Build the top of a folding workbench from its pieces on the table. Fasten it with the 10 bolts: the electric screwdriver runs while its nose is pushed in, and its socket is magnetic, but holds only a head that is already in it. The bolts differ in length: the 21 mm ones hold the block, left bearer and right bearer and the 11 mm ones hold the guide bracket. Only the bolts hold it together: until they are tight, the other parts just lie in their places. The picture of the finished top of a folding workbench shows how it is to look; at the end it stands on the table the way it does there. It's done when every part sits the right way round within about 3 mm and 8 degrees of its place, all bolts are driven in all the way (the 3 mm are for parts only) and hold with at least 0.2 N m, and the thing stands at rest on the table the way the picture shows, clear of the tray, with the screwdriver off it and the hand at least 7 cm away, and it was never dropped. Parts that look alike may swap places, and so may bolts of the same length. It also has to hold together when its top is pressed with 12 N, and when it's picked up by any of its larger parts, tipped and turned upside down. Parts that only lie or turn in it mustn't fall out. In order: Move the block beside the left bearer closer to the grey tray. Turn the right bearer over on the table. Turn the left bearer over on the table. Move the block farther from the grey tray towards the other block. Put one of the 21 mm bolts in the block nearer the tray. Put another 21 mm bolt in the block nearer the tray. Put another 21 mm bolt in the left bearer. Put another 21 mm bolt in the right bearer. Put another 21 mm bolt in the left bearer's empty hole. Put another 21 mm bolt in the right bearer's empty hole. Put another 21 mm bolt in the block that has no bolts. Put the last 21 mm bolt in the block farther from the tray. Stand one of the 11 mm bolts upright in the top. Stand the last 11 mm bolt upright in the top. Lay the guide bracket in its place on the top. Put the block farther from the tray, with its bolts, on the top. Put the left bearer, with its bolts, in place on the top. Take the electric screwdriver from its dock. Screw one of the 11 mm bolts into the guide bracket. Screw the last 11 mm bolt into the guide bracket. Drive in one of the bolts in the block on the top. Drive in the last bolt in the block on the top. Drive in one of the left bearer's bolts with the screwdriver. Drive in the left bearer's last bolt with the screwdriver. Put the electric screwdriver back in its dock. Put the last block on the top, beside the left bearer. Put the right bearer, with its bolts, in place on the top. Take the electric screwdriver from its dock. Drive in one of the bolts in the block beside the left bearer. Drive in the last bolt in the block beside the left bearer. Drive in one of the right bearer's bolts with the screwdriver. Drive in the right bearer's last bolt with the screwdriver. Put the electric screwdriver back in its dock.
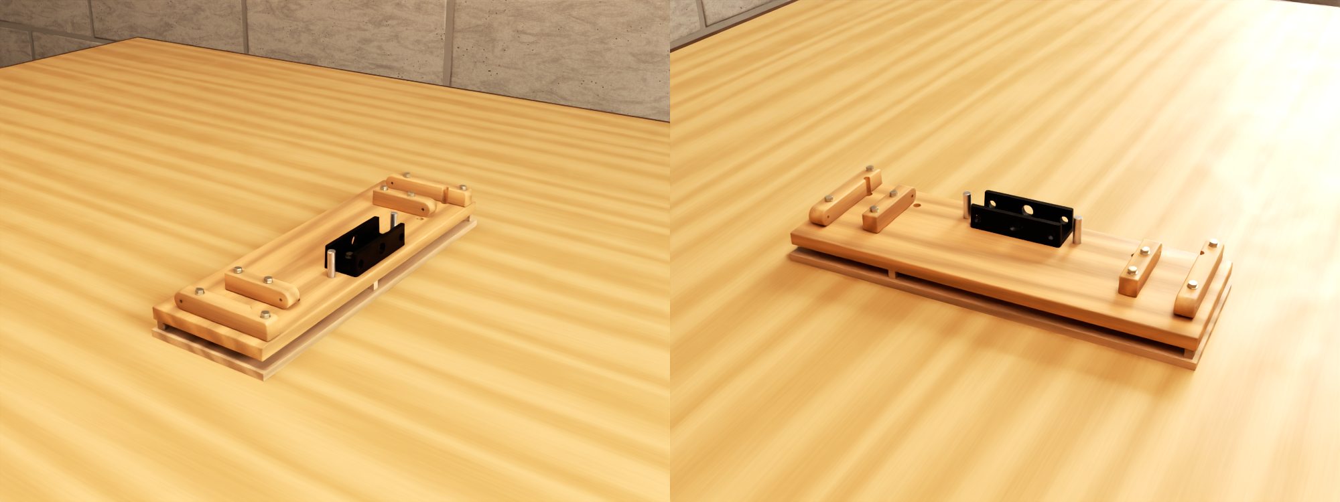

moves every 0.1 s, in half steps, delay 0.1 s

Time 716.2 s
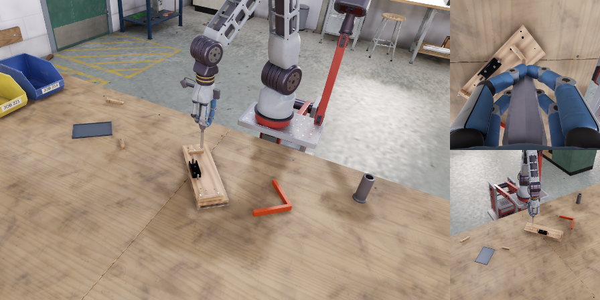C536 R492654497502600501543498590000t521498644i518507645m482503645r482494644e547534546

hold
hold
hold
hold
hold
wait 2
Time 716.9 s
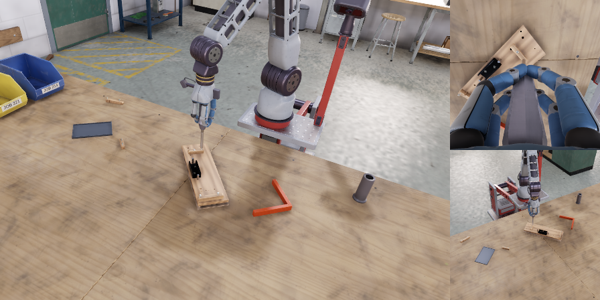C536 R492654497502600501543499590000t521498644i518507645m482503645r482494645e547534546

hold
hold
hold
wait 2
R500502500
R500504500
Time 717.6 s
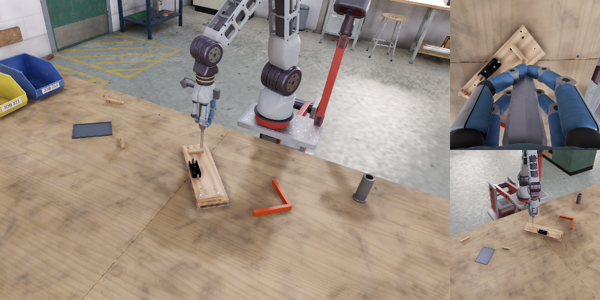C536 R492654497502600501543499590000t521498644i518507645m482503645r482494645e547534546

R500506500
hold
hold
R500504500
R500506500
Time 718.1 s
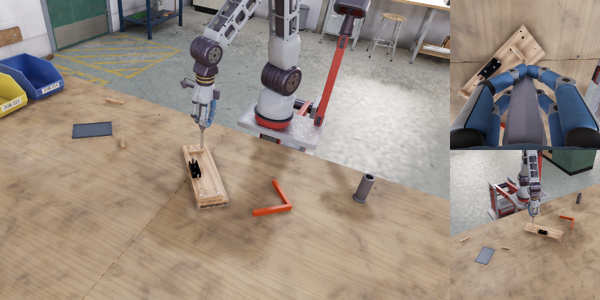C536 R492655497502600501543499590000t521498644i518507645m482503645r482494644e547534546

hold
hold
hold
R500506500
R500504500
